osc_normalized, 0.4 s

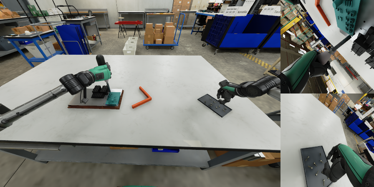R 577 -439 26, 2 -1 -100, 96 -29 2, 3, tips 17 34 106, 18 60 108, 7 43 74, -10 40 66, -21 39 59. L 683 226 158, 95 29 -13, -27 95 16, 0, tips 16 -62 116, 22 -47 118, 5 -32 116, -10 -38 75, -23 -36 73. Base. Head 2 29. Camera 200 2 431, 73 2 -69, 3 -100 -1

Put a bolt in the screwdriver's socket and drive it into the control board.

[0.000, 0.000, 0.000, 0.000, 0.000, 0.000, 0.94, 0.000, 0.000, 0.000, 0.000, 0.000, 0.000, 0.000, 0.000, 0.000, 0.000, 0.000, 0.000, 0.000, 0.000, 0.000, -0.001, 0.001, -0.013, 0.000, 0.000, 0.000, 0.99, 0.000, 0.000, 0.000, 0.000, 0.000, 0.000, 0.000, 0.000, 0.000, 0.000, 0.000, 0.000, 0.000, 0.000, 0.000, 0.000, 0.000, 0.000, 0.000, 0.000]
